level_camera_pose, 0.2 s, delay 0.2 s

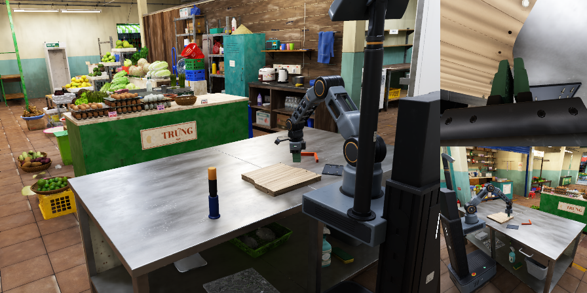R 373 584 1712, 7 100 -2, 31 0 95, 6. Base. Camera 1415, -1 28 96, 100 4 0
R593646678507600498531500595006 B500500500

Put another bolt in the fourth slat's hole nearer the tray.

R590647674518598494532500595000
